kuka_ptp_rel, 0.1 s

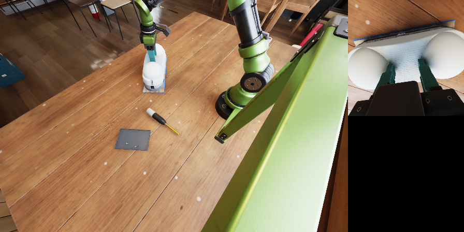R joints -3 36 7 81 -26 75 -48, 489 70 118, 0 0 -100, 62 -78 0, 51. Camera 21 451 527, 30 -36 -88, -77 -64 0

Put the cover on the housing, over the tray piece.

PTP_REL {A1 0.03, A2 0.20, A3 -0.02, A4 -0.35, A5 -0.06, A6 0.18, A7 -0.14}
GRIP(62.1)
